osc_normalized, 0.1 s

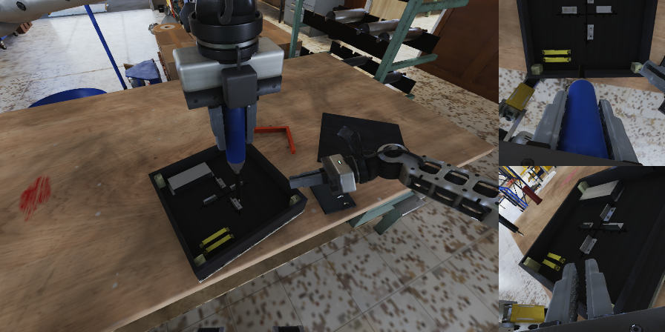R 424 -115 871, 1 94 -34, 89 -17 -43, 10. L 358 18 1069, 1 0 -100, 33 -94 0, 31. Base. Head -1 48. Camera 119 -1 1272, 67 -1 -75, -1 -100 0

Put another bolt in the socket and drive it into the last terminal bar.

[0.006, -0.042, -0.017, -0.083, 0.159, -0.072, 0.82, -0.088, 0.102, -0.003, 0.000, 0.000, 0.000, 0.99, 0.000, 0.000, 0.000, 0.000, 0.000]
